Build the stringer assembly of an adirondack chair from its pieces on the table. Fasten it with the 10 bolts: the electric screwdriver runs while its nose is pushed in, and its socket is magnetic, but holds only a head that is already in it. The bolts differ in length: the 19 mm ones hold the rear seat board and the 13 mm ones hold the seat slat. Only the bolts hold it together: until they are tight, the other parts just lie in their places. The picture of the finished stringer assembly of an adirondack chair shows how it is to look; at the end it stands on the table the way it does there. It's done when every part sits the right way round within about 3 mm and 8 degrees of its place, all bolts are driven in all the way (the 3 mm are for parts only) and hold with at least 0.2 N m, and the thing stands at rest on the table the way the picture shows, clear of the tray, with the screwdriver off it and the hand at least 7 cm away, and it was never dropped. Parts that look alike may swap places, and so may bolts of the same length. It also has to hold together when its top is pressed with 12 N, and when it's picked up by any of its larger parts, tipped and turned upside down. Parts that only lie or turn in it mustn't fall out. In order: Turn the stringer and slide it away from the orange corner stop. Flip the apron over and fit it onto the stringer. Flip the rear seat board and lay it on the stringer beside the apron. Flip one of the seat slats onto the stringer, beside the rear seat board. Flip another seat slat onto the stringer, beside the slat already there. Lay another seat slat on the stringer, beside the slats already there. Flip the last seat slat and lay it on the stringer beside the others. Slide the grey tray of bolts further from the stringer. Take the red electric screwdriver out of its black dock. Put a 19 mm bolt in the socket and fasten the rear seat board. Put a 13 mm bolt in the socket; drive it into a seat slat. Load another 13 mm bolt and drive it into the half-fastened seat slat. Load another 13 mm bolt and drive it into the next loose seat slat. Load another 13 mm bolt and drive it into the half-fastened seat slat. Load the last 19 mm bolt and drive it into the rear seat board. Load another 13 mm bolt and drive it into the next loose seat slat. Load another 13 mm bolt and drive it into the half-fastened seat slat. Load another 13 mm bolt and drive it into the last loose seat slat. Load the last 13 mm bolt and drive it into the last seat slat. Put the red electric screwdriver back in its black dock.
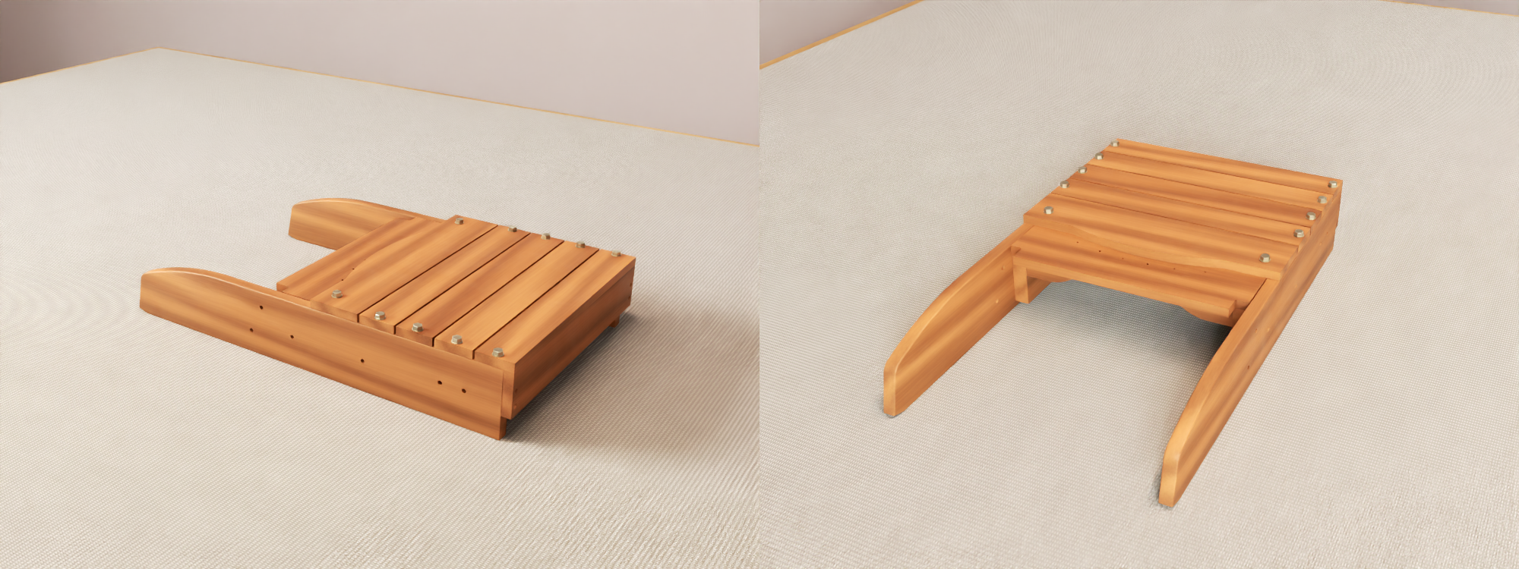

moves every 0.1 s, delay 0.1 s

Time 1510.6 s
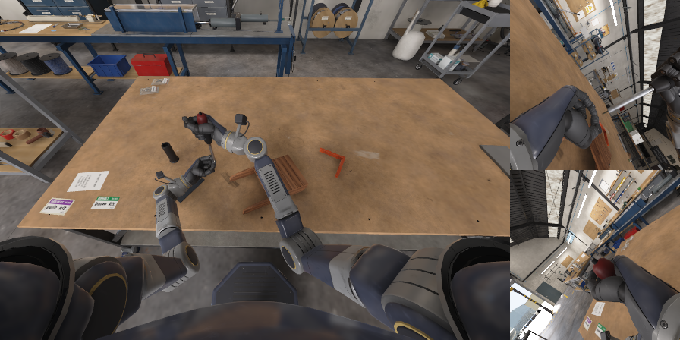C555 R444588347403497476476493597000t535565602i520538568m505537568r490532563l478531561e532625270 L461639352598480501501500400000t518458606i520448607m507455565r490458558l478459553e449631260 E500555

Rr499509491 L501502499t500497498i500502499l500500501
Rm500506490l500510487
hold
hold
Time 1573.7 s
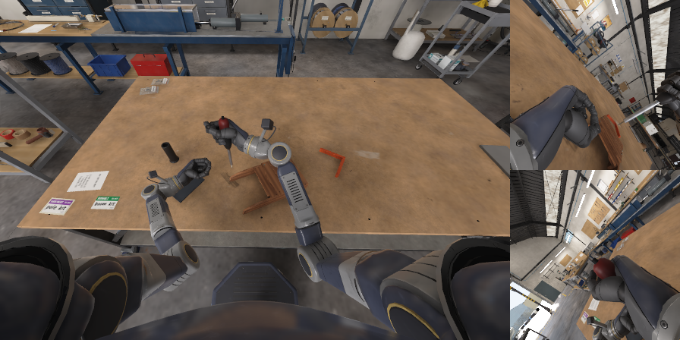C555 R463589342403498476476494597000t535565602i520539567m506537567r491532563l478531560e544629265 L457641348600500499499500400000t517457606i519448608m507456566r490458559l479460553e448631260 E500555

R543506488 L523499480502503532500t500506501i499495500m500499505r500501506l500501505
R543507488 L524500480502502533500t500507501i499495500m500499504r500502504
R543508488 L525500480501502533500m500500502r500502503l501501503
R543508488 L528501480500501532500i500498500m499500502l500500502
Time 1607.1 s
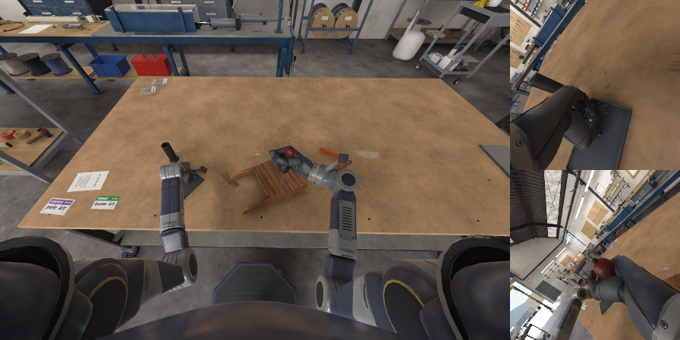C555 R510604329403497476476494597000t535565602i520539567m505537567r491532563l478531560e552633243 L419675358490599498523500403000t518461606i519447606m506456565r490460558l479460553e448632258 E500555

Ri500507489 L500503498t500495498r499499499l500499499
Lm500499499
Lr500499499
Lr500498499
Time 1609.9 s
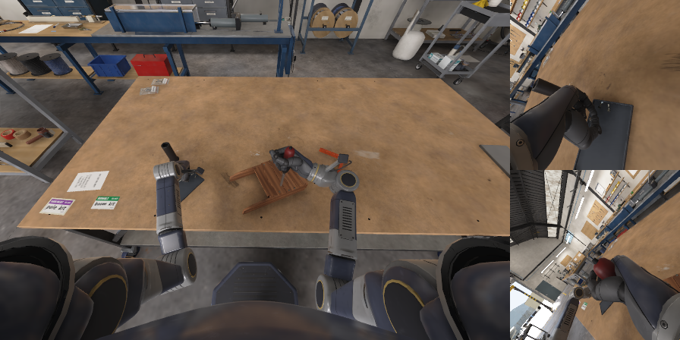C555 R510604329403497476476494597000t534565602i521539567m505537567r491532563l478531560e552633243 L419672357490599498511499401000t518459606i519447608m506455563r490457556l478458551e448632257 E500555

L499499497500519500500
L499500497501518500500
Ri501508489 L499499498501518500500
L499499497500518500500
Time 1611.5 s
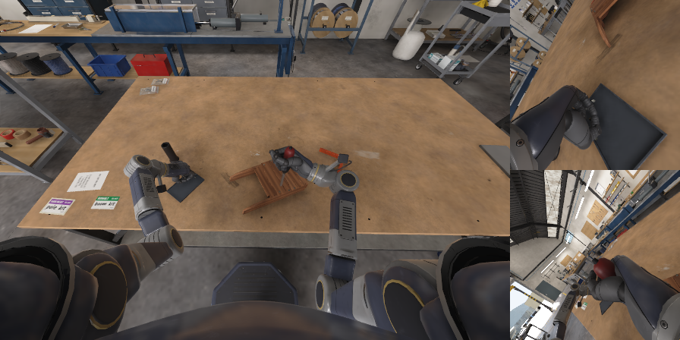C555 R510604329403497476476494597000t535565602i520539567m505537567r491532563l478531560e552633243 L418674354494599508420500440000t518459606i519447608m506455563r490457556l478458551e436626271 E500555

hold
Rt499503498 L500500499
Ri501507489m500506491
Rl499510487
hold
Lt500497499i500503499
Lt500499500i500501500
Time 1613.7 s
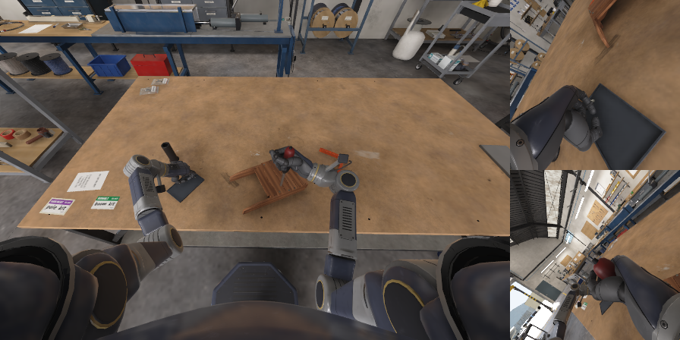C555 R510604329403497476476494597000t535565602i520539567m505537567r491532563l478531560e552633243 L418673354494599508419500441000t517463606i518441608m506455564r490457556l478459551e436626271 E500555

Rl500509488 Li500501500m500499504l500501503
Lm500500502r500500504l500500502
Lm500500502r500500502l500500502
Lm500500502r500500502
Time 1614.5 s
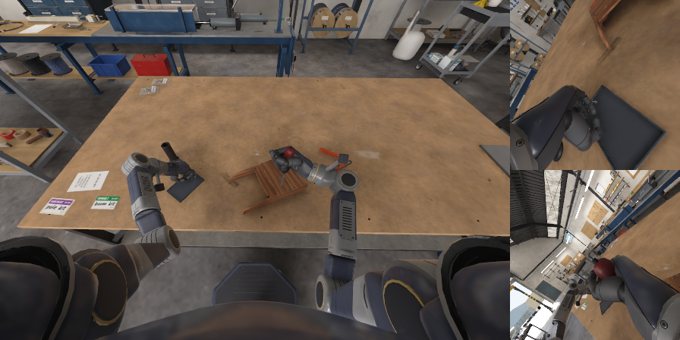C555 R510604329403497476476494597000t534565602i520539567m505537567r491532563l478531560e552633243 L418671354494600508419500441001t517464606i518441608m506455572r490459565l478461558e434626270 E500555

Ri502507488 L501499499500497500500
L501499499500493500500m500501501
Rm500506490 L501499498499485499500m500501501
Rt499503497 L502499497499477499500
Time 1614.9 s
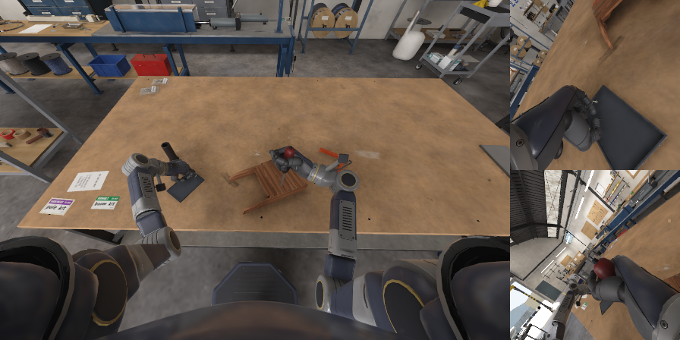C555 R510604329403497476476494597000t534565602i520539567m505537567r491532563l478531560e552633243 L419671354494600507422500437000t517464606i518441608m506456573r490460566l478461559e435627269 E500555

L502499497499472499500
L502499497499468498500
L502499497499466498500
Ri501508489 L502498497500466498500
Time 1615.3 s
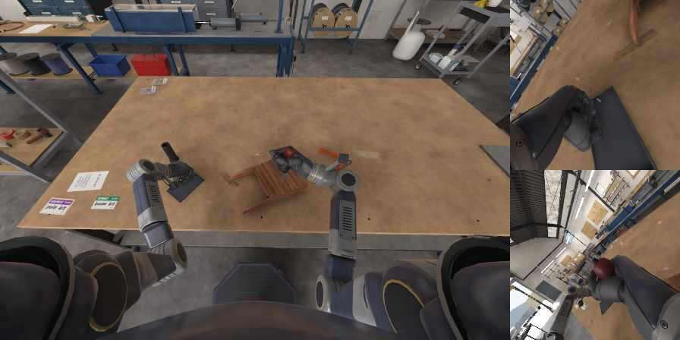C555 R510604329403497476476494597000t535566601i521539567m505537567r491532563l478531560e552633243 L419671353494600503454500411000t517464606i518442608m507457574r490460566l478461559e441630261 E500555

Rt499503499 L502498497500466498500
L502499496500466498500
L502499497500466498500
L503499497500466498500
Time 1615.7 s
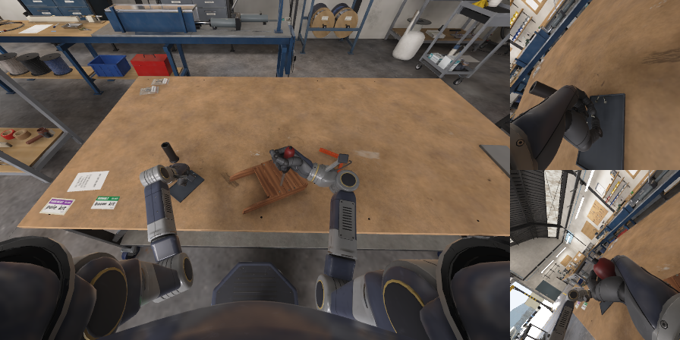C555 R510604329403497476476494597000t535565601i520539567m505537567r491532563l478531560e552633244 L419671352496600500504500400000t517464606i518442608m507457574r490460566l478461559e446632253 E500555

L503499496501466498500
Ri500508489m501506491 L502499496502466498500
Rt500503498 L502499496501465498500
L502499497501465498500
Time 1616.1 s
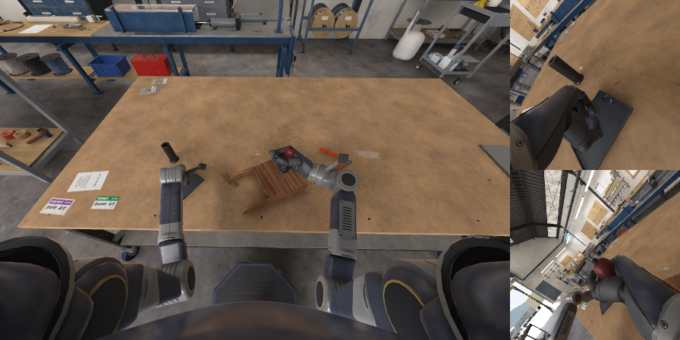C555 R510604329403497476476494597000t535565602i520539567m506537567r491532563l478531560e552633244 L420671350500600500553501415000t517464606i518442608m507457574r490460566l478461559e448633251 E500555

Rm500506491 L502498497502466499500
L502499496502466499500
L502499497502465499500
Ri501507489 L502499496502465499500
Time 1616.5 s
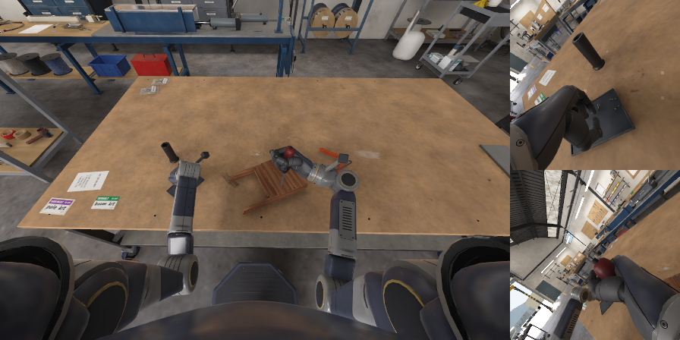C555 R510604329403497476476494597000t535565602i520539567m506537567r491532563l478531560e552633244 L421670349501600503588501452000t517464606i518442608m507457574r490460566l478461559e450632256 E500555

L502499496502466499500
L502499496502466499500
L502499496502466500500
L503499496502466501500
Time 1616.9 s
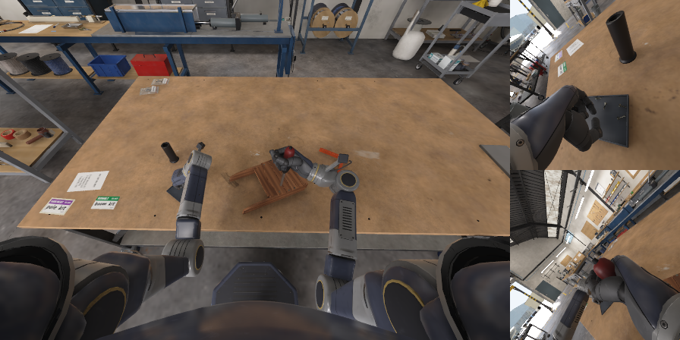C555 R510604329403497476476494597000t535565602i520539567m506537567r491532563l478531560e552633243 L422670347499600507600500503000t517464606i518442608m507457574r490460566l478461559e452629266 E500555

Rt499503498m499506491 L503499497502469500500
L502498497502473500500
L501499497501479500500
L501499498501487500500
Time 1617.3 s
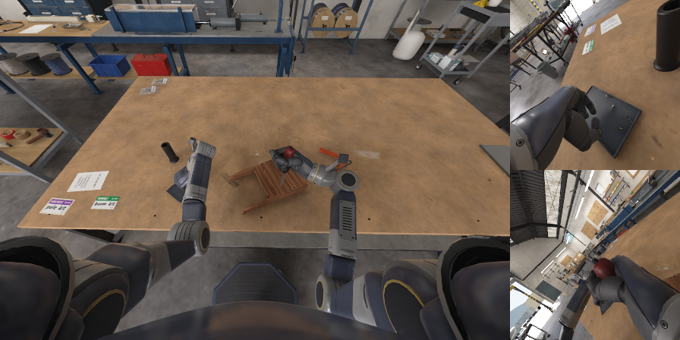C555 R510604329403497476476494597000t535565602i520539567m505537567r491532563l478531560e552633243 L423670346495599509588500548000t517464606i518442608m507457574r490460566l478461559e455624277 E500555

L500499499500494500500
L500499498500498500500
hold
Rt499503499i501507489m500506491 L500500499500500500500
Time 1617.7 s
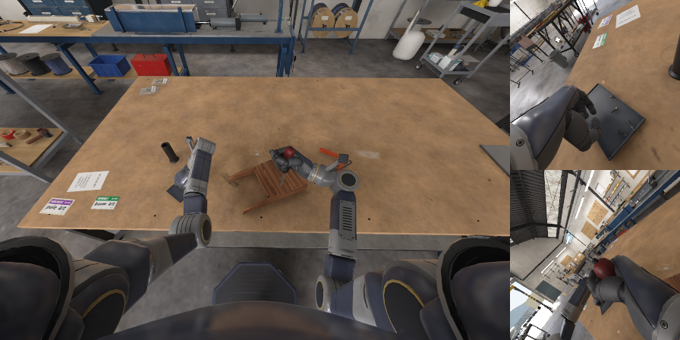C555 R510604329403497476476494597000t535565602i520539567m505537567r491532563l478531560e552633243 L423670345493599509581500559000t517464606i518442608m507457574r490460566l478461559e456622280 E500555

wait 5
Rt499504497l499509488
hold
hold
hold
hold
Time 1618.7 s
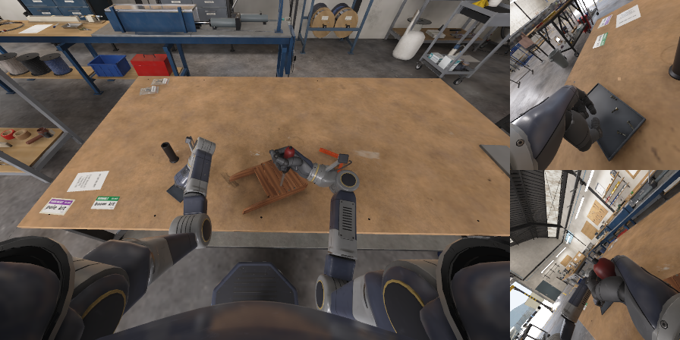C555 R510604329403497476476494597000t534565602i520539567m506537567r491532563l478531560e552633243 L423670345493599509581501559000t517464606i518442608m507457574r490460566l478461559e456622280 E500555

hold
hold
Rm501506491l500509488
Rt498504498
hold
hold
Ri502507489m500506491
hold
Rt499504497
Rl500509488
hold
Ri501508489m499506491
hold
Rr498509491
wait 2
Rl501509488
hold
Ri501508489r499509492
hold
Rl500509488
Rm500506491
Rt499503498
hold
Ri500507489
hold
L498500503500498500500
Rr500509492 L495502507500496500500
L491505511500495500500
L489507513500494500500
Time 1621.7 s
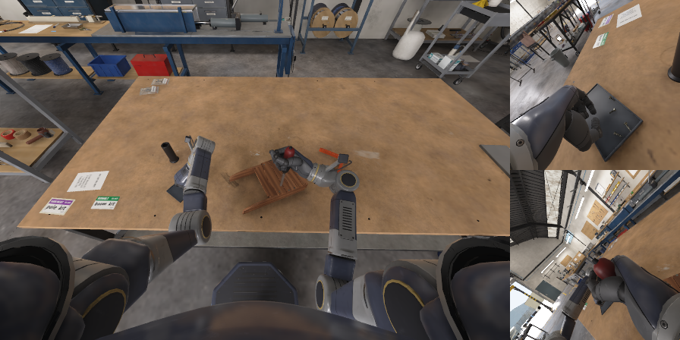C555 R510604329403497476476494597000t535565602i520539567m505537567r491532563l478531560e552633243 L422670347493599508579501561000t517464606i518442608m507457574r490460566l478461559e456620283 E500555

Ri501507488 L491508512501494500500
L494508508501496500500
L498507502
L499505500
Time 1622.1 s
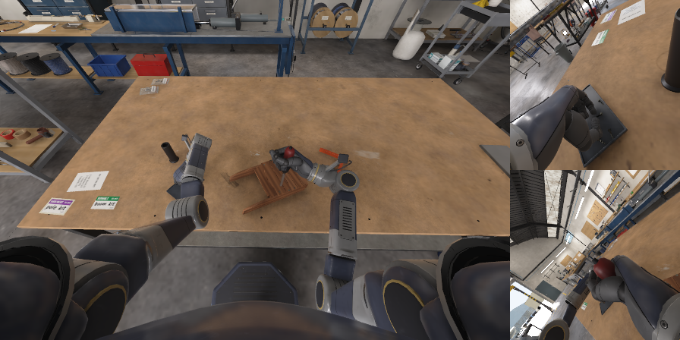C555 R510604329403497476476494597000t535565602i520539567m505537567r491532563l478531560e552633243 L418674352492599508574501567000t517464606i518442608m507457574r490460566l478461559e454614290 E500555

Rm501506491 L500504499
hold
Rr499509492 Lt500501501
Li500499501
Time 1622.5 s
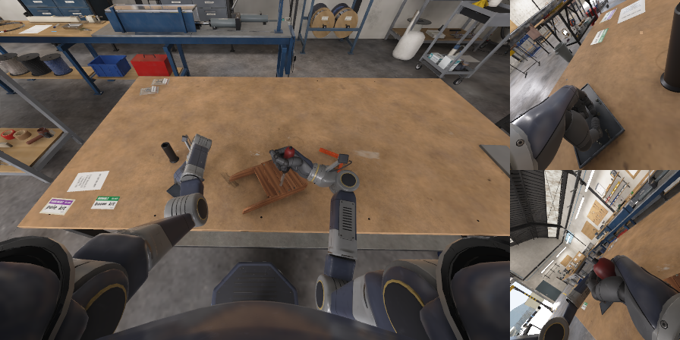C555 R510604329403497476476494597000t535565602i520539567m506537567r491532563l478531560e552633244 L418676353492599508574501568000t517464606i518442607m507457574r490460566l478461559e453614291 E500555

Ri501507489
Rm500506491l499509489
Lt500499501i500501501
Rr498509491 Lt500499500i500502500
Lt501497498i501504498m500500497r500500497l501500498
Rm499506491 Lt501496498i501505498
Lm500500497r500500497l501499497
Rl500509488 L500501498m500500497r500500497
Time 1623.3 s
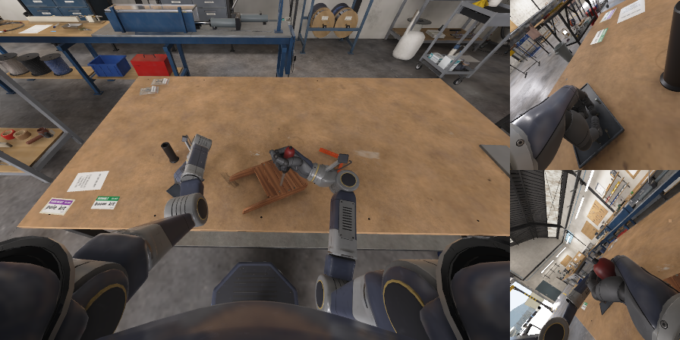C555 R510604329403497476476494597000t535565602i520539567m506537567r490532563l478531560e552633243 L418676353492599508574500567000t518461604i519445606m507456572r490460564l479461557e453614291 E500555

Lt500497500i500502500m500500497r500500497l500500498
Rt500503498 Lm500500497r500500497l500500498
Rr499509492 Lt500497499m500500497r500500497l500500498
Lt500497499i500503499m500500497l500499498
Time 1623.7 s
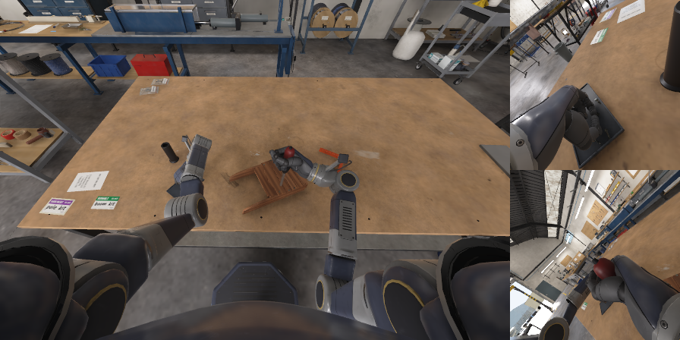C555 R510604329403497476476494597000t535565602i520539567m505537567r490532563l478531560e552633243 L418676353492599508574500567000t518460605i519446606m507456568r490460561l479460555e453614291 E500555

Rl501508488 Lm500500497r500499497l500499498
Lm500500497l500499498
Rt499503498m500506490 Lt500496499m500499498
Rr500509491 Lm500499498r500499499l500499499
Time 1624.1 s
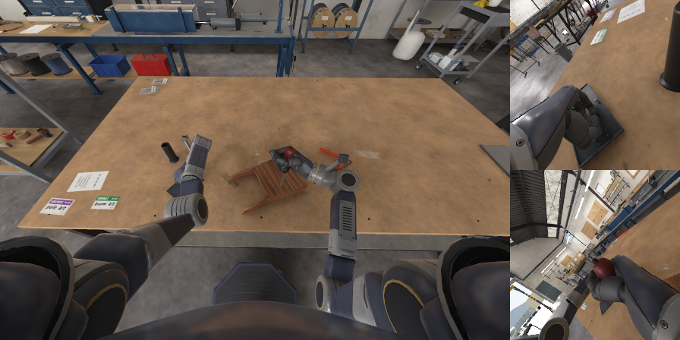C555 R510604329403497476476494597000t535565602i520539567m505537567r490532563l478531560e552633243 L418676353492599508574500567000t518460605i519447606m507456565r490459557l479459552e453614291 E500555

Rl499510487 L501500498
Ri502507489 L501498498r499499499
L500495498r499499499
L500492499i501504498
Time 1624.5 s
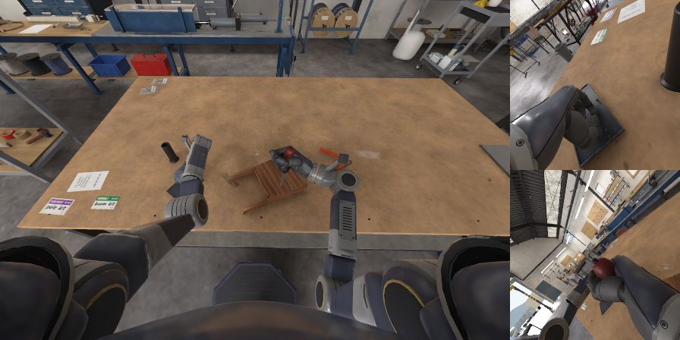C555 R510604329403497476476494597000t535565602i520539567m505537567r491532563l478531560e552633243 L418675353492599508574500567000t518459605i519446607m507455563r490458556l478458551e453614291 E500555

Rr499509492 L500491499r500499499
L500493499
Ri501507489 L500496499
Rl500510487
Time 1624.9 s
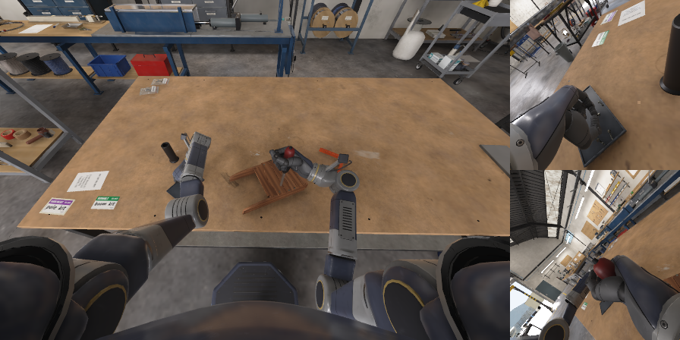C555 R510604329403497476476494597000t535565602i521539567m505537567r491532563l478531560e552633243 L418672353492599508574500567000t518459605i519446607m507455563r490457556l478458551e454614290 E500555

hold
hold
Ri500508489 Le494499501
hold
Rm501506491r498509492
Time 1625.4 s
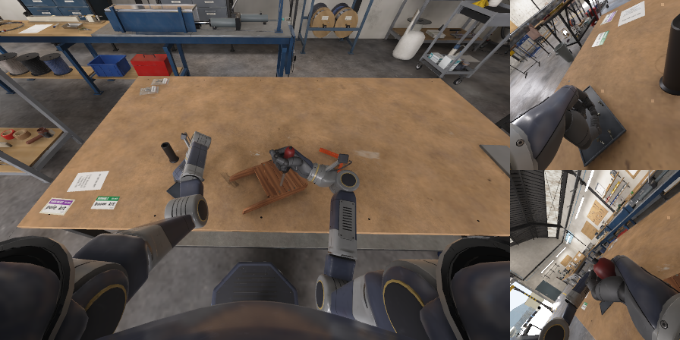C555 R510604329403497476476494597000t535565602i520539567m505537567r491532563l478531560e552633243 L418672353492599508574500567000t518459605i519446607m507455563r490457556l478458551e453614290 E500555

hold
L500498499500502500500
Rl500509488 L500496499500504500500
Rm500506491 L500494498500506500500
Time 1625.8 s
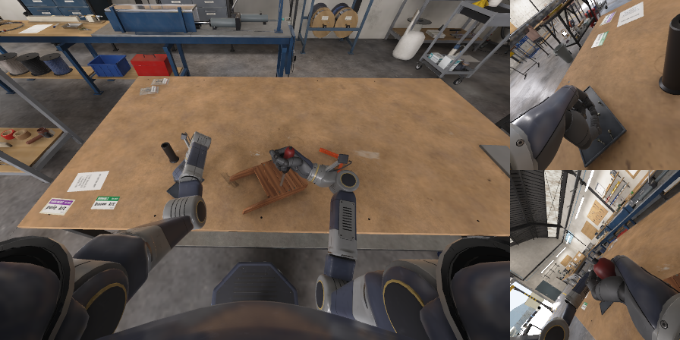C555 R510605329403497476476494597000t535565602i520539567m506537567r490532563l478531560e552633243 L418672353492599508575500566000t518459605i519446607m507455563r490457556l478458551e452615290 E500555

L499491498500508500500
Rr499509492 L499490499500511500500
L500488499500513500500
Ri501507488 L500487499500515500500
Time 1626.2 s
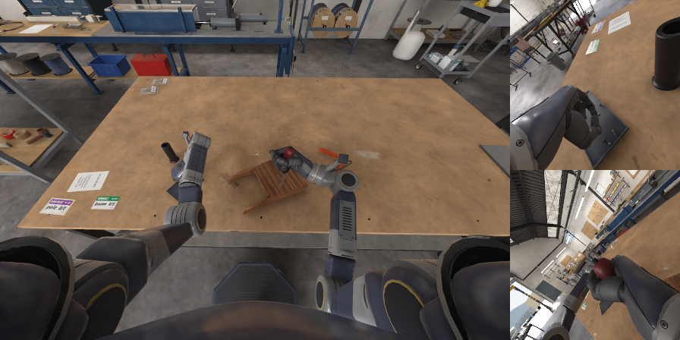C555 R510605329403497476476494597000t535565602i520539567m506537567r490532563l478531560e552633243 L418668352494599509584500555000t518459605i519446607m507455563r490457556l478458551e452618286 E500555

Rt498503498 L500485499500517500500
Rm499506491 L500485499500518500500
L501485498501518500500
Rt499503498 L501485498501518500500
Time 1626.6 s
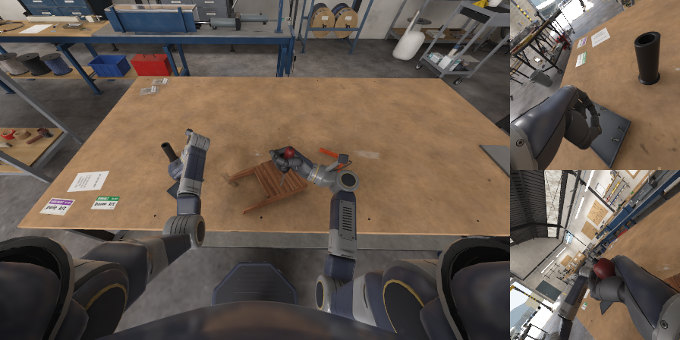C555 R510605329403497476476494597000t534565602i520539567m505537567r491532563l478531560e552633243 L418662353496599510595500531000t518459605i519446607m507455563r490457556l478458551e452623280 E500555

L501486499501518500500
Ri502507489r500509492 L502487498503518500500
L503487498504518500500
L503488498505517499500
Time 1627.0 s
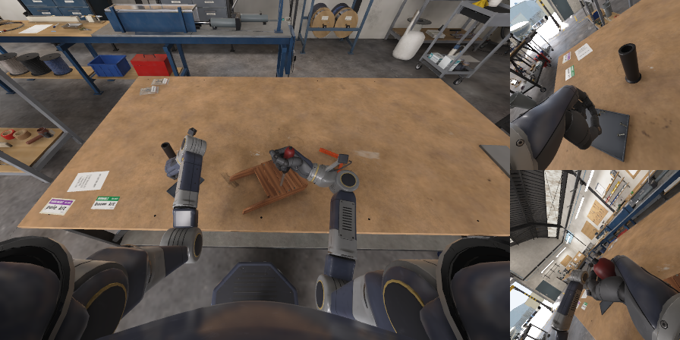C555 R510605329403497476476494597000t534565602i520539567m505537567r491532563l478531560e552633243 L419656352500599514600500504000t518459605i519446607m507455563r490457556l478458551e450627272 E500555

L503489498507516499500
Rm500506491 L503489497509516498500
L503490497509515498500
Ri501508489 L503491497510515497500
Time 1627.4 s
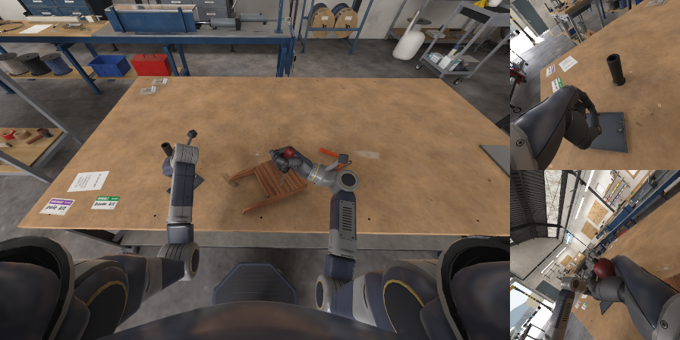C555 R510605329403497476476494597000t535565602i521539567m505537567r491532563l478531560e552633243 L420651352506597524598499479000t518459605i519446607m507455563r490457556l478458551e449630263 E500555

L504491498511515496500
Rr499509491 L504491497511514496500
L504491497510515495500
L504492498510515495500
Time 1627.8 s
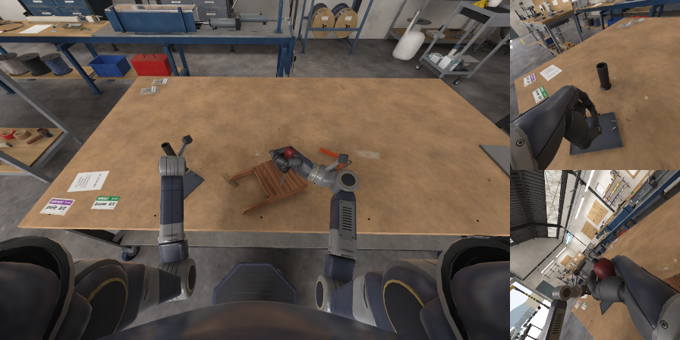C555 R510605329403497476476494597000t535565602i520539567m505537567r491532563l478531560e552633243 L423648352518592535590499457000t518459605i519446607m507455563r490457556l478458551e448633252 E500555

L504492498510515494500
Rr498509492 L504492498509515493500
Ri500507489 L505493498509515493500
L506494498508514493500
